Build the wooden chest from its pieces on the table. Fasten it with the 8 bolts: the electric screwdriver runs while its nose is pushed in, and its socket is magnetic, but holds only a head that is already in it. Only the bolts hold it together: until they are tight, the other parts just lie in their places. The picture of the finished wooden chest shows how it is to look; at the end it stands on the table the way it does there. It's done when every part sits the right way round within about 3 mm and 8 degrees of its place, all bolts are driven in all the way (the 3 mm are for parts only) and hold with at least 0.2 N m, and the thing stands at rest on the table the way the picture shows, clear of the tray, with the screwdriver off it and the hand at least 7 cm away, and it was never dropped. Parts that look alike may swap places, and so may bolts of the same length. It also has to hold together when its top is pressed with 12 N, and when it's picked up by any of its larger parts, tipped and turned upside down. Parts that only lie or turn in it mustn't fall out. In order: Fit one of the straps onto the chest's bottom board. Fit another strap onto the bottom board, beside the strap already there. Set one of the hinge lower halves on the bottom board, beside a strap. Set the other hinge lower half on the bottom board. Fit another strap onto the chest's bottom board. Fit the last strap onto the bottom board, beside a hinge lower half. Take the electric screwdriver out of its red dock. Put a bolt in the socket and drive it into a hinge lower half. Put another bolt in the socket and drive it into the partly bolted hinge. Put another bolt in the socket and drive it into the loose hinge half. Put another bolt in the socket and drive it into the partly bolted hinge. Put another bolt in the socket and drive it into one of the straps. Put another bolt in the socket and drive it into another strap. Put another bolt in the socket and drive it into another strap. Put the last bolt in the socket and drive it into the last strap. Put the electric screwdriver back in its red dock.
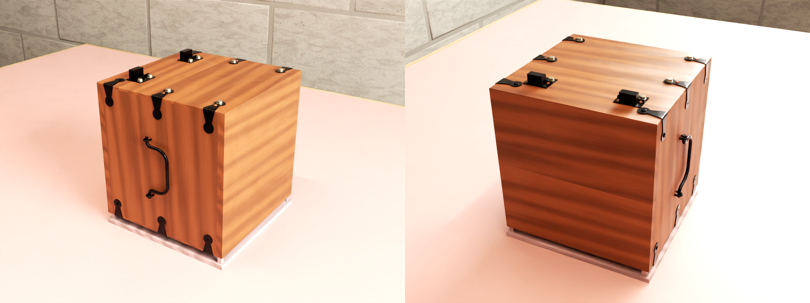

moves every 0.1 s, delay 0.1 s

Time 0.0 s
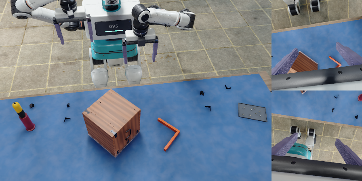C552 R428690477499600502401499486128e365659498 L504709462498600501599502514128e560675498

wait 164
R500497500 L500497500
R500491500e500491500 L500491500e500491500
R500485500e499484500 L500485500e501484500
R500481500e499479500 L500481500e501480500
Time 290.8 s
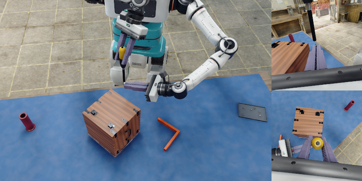C552 R484679431470590468426499567030e433615480 L486721434409526531532500595002e604685458

R501504500
R500505501 L500499500
R500505501
R500503500
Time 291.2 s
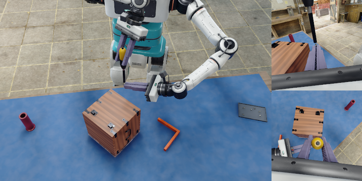C552 R484681432470590468426499567030e433615480 L486721434409526531532500595002e604685458

R501502500
R501502501
R502502501500494500500
R502502500500486500500
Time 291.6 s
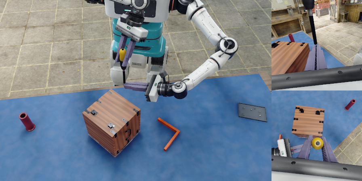C552 R484682432470590468426499567030e434616479 L486722434409526531532500595002e604685458

R501501499501482500500
R500501499501482500500
R501501499501482500500
R501500499501482500500
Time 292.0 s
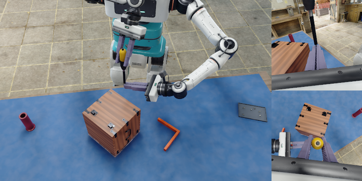C552 R484682431479590461412499547030e427617480 L486721434409527531532500595001e604685458

R502500499500483500500
R503501500500483501500
R503500500501482501500
R502500501501482500500e483505504
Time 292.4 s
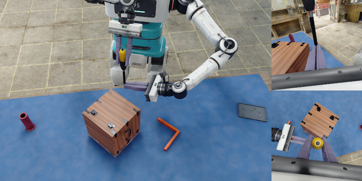C552 R485682431490590457402499521030e419619481 L486721434409526531532500595001e604685458

R501500501500482500500
R501500501500482501500
R501500500501483501500
R501500499501483501500
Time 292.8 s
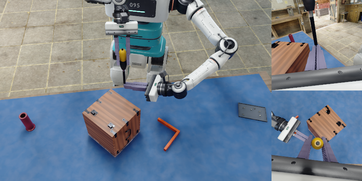C552 R486682431503589455400499493030e411622482 L485721434409526531532500595001e604685458

R502500500501482501500
R503500501500482501500
R502500502500482501500
R501500502500482501500
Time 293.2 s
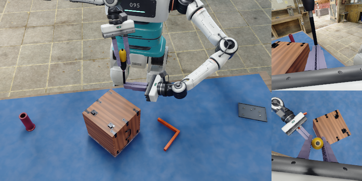C552 R487682431515590458406499466030e405627483 L485721434409526531532500595001e604685458

R501500502500482501500
R501500502500483501500
R500500501501493501500e497501501
R499500500501505501500
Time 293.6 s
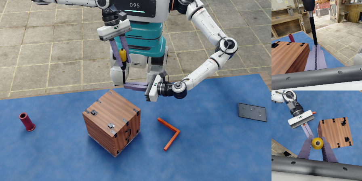C552 R487682432526589463419499441030e400633483 L485721434409526531532500595002e604685458

R499501500500510501500
R498501500500510501500
R498500500501507501500
R499500500
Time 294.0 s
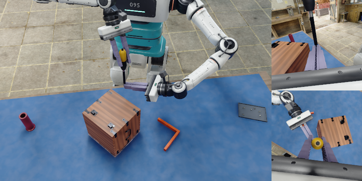C552 R487683431522589461413499450030e401630483 L486721434409526531532500595001e603685458

hold
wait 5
L501500500500500500514
L501500500500500500508
hold
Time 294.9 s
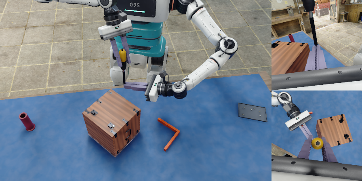C552 R487683431521590461412500453030e402630483 L486721434409526531532500595001e604685458

hold
hold
hold
hold
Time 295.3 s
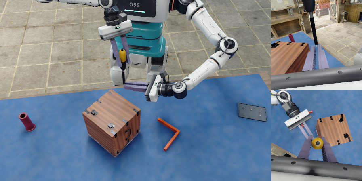C552 R487683431520590461412499453030e402630483 L486721434409526531532500595008e604685458

hold
hold
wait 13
R500498500 L501500500
R500495500 L503502499
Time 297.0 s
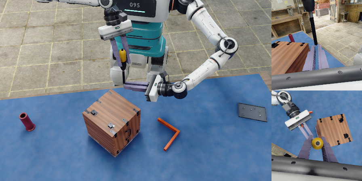C552 R487683431520590461412499453030e402630483 L486721434409526531532500595008e604685458

R499488496500501500500 L509504497501500500500
R496477486500504500500 L518508494502499499500
R493472474500507500500 L529511493506498495500
R490478463500510500500 L540513495512495489500
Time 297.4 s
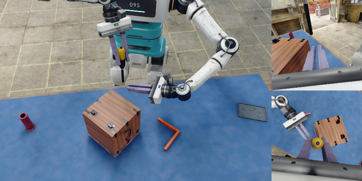C552 R486676427518590461410499456030e404628483 L492724432409527531531496595008e605685459

R487487456500513500500e520494492 L548514496517493485500
R487492453500514500500 L550513497520491483500
R487495452499514501500 L550512498522489482500
R487499452499514501500 L550512500522488481500e518480514
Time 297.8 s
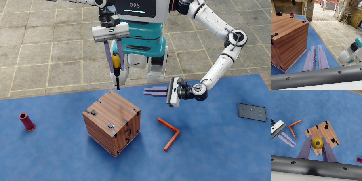C552 R481670407510591459403499474030e412626480 L512730430413540529515465592008e614679465

R487504452499513500500 L550512500521487481500
R488510453498513500500 L550510500521486481500
R489518457498512500500 L550510500521484481500
R490526465498510500500 L551510499520483480500
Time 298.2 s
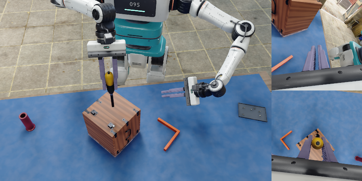C552 R475673387502590457400499494030e424629473 L535735430420554527482437575008e622672472

R492527476498507500500 L552510499520482481500
R496520489 L552509499519480481500
R499511498 L552509500519479481500
R500505501 L552510501518478481500
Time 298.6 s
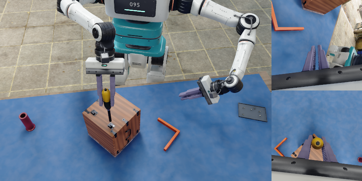C552 R473683378498590456400499503030e430635469 L558740429431569523444429543008e628667479

R500503500 L552511500517477482500
L551511500516476482500
L551511501515475482500
L551510499513474483500
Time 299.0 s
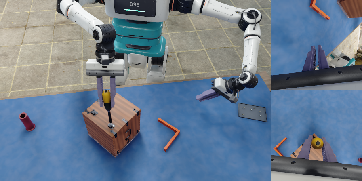C552 R473685378498590456400499503030e430636469 L582746429444580520418443499008e631665486

L552509499512473483500
L553509500512472483500
L552509501511471484500
L551510500509471484500
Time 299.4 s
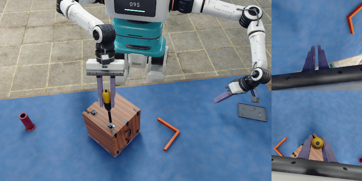C552 R473685378498590456400499502030e430636468 L606750429458589516417469454008e634664491

L552511499508471484500
L552511500507470485500
L553511500505469486500
L553512500504468486500
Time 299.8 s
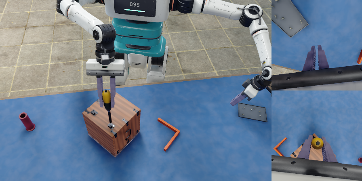C552 R473685378498590456400499502030e430636469 L630755430473596511443493418008e635665494

L552513500503468486500
L551515499501469487500
L550517499500469487500e498500493
L548519499499469488500
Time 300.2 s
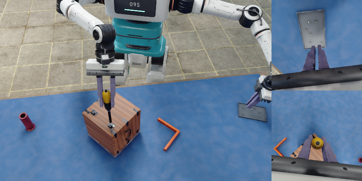C552 R473685378498590456400499502030e430636469 L654761430489599506489504401008e635665493

L539519498498475491500
L524519500498486494500
L510515500499495497500
L503508500
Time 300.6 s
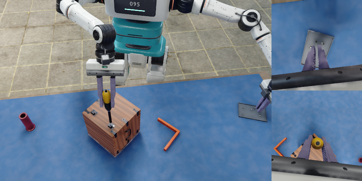C552 R473685378498590456400499502030e429635468 L668769431499600502520502402008e633668489

L500504499
hold
hold
hold
hold
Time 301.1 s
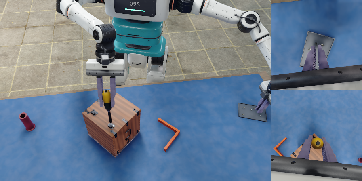C552 R473685378498590456400499503030e429635468 L668771430499600502520502402008e632669487

hold
hold
hold
hold
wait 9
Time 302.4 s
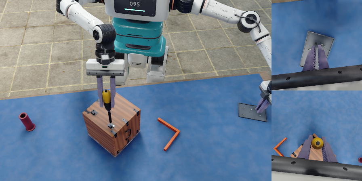C552 R473685378498590456400499502030e429635468 L668771430499600502520502402008e632669487

hold
hold
hold
hold
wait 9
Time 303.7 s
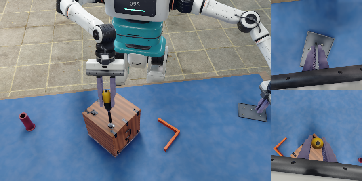C552 R473685378498590456400499503030e429635468 L668771430499600502520502402008e632669487

hold
R499501501
R499503501
R499503500
R499502500
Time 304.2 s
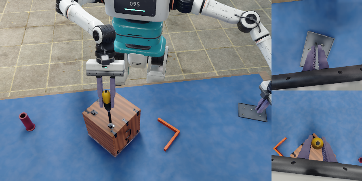C552 R472686378498590456400499503030e429636468 L668771430499600502520502402008e632669487

R499501501
R499501501
R501501500
hold
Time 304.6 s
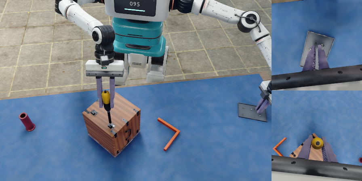C552 R472686378498590456400500503030e428636469 L668771430499600502520502402008e632669487

hold
R500502500
R500503500
R500504499
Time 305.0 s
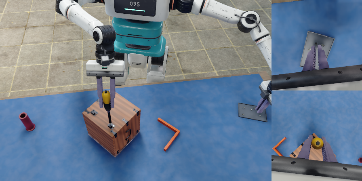C552 R472686378498590456400499503030e429636468 L668771430499600502520502402008e632669487

hold
hold
hold
hold
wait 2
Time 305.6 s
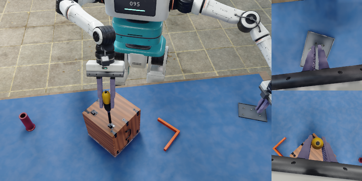C552 R472686378498590456400499502030e429636468 L668771430499600502520502402008e632669487

R500502499
R500501500
R500498500
R501497500
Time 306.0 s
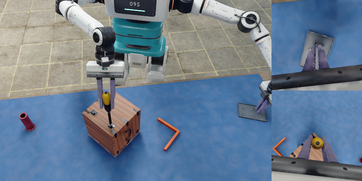C552 R472687378498590456400499503030e428636468 L668771430499600502520502402008e632669487

hold
R501499499
R500499499
R500500500
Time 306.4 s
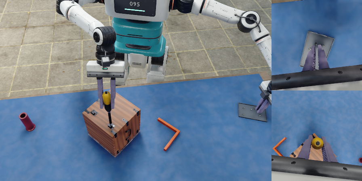C552 R473687378498590456400499502030e429636468 L668771430499600502520502402008e632669487

hold
R499501500
R499501500
hold
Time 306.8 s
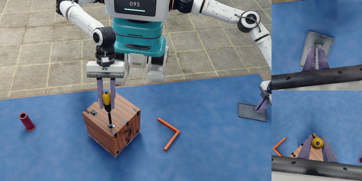C552 R472687378498590456400499502030e429637468 L668771430499600502520502402008e632669487

hold
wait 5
R500501501
hold
R500502500
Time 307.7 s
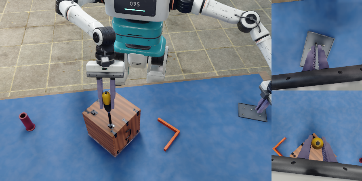C552 R472687378498590456400499503030e428637468 L668771430499600502520502402008e632669487

R500504500
R501505500
R501505500
R501505500
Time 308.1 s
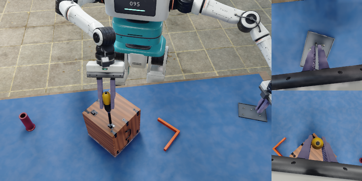C552 R472688378498590456400499503030e428637468 L668771430499600502520502402008e632669487

R500506500
hold
hold
hold
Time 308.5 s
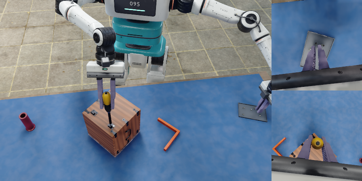C552 R472688378498590456400499502030e428637468 L668771430499600502520502402008e632669487

hold
hold
hold
hold
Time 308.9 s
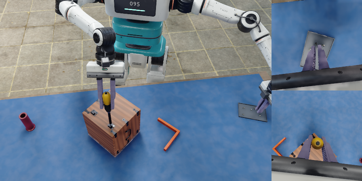C552 R472688378498590456400499502030e428637468 L668771430499600502520502402008e632669487

hold
hold
R501506500
hold
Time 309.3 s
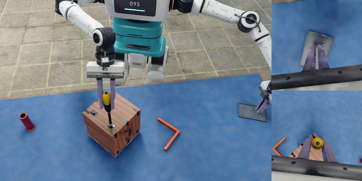C552 R472688378498590456400499503030e428637468 L668771430499600502520502402008e632669487

R501506500
R500507500
hold
R500506499
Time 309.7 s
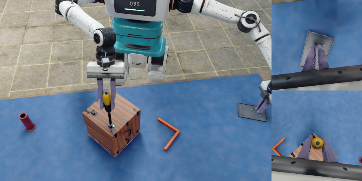C552 R472689378498589455400499502030e428637468 L668771430499600502520502402008e632669487

R500507499
hold
hold
hold
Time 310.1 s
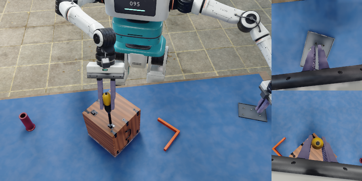C552 R472689378498590456400499502030e428637468 L668771430499600502520502402008e632669487

R500507500
hold
hold
hold
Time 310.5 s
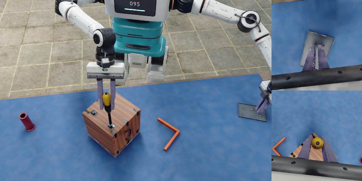C552 R472689378498589455400499503030e428637468 L668771430499600502520502402008e632669487

hold
hold
hold
hold
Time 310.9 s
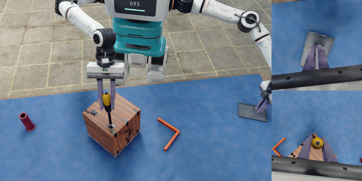C552 R472689378498589455400499502030e428637468 L668771430499600502520502402008e632669487

hold
hold
hold
hold
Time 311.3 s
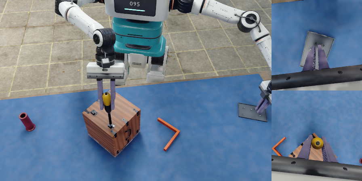C552 R472689378498590455400499502030e428637468 L668771430499600502520502402008e632669487

hold
hold
hold
hold
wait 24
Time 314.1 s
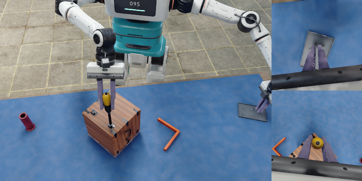C552 R472689378498589455400499502030e428637468 L668771430499600502520502402008e632669487

hold
hold
hold
hold
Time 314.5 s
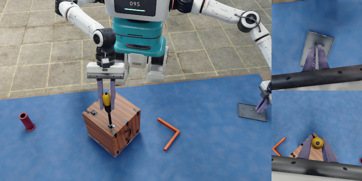C552 R472689378498589455400499502030e428637468 L668771430499600502520502402008e632669487

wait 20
R500505500
R501502500 L500502499
R501498500 L500504499
R501489500 L500507500
R501480504501502500500 L500509501500501500500
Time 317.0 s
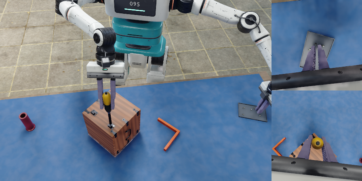C552 R472688378498590456400499503030e428637468 L668772430499600502520502402008e632669487

R504471520501507500500 L500507501
R507474536501513500500 L500505500
R508482545501517500500 L499504500
R509491549502519500500 L500503500
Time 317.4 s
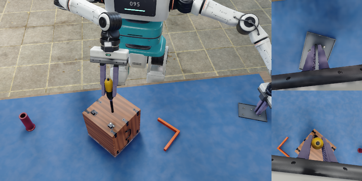C552 R475677389492590457401499516030e428630471 L668775430499600502519502402008e631671485

R510497551502520500500
R511501552501520500500
R511503552500520500500e507483509
R510504551500520500500
